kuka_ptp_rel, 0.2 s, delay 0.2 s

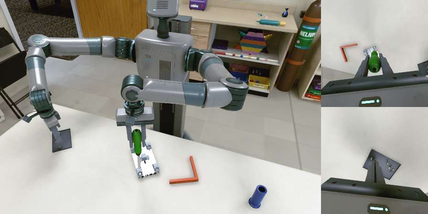R joints 107 56 -122 103 -83 69 72, 586 -377 48, 0 3 -100, -49 -87 -3, 3. L joints 103 26 -88 93 -78 97 -87, 619 97 239, 0 0 -100, 43 -90 0, 36. Torso joints 602. Base. Camera 1135 379 889, -73 -27 -63, -35 94 1

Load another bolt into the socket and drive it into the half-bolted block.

R: PTP_REL {A1 -2.58, A2 1.87, A3 2.83, A4 1.88, A5 2.74, A6 -3.90, A7 -10.78}
R: GRIP(0.5)
L: GRIP(26.5)
